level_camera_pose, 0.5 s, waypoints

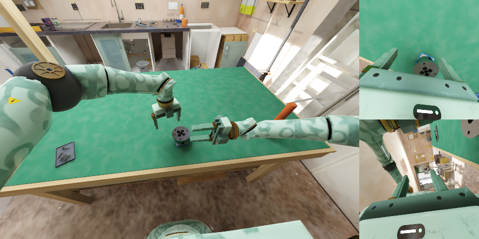R 53 363 255, -99 -1 -12, -1 100 -1, 56. L -60 453 389, -1 100 0, 89 1 46, 106. Base. Camera 554, 0 74 67, 100 0 0
R513591314401499488499600499056 L485613347499600500589501546106 B500500500

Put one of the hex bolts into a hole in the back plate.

B548560500
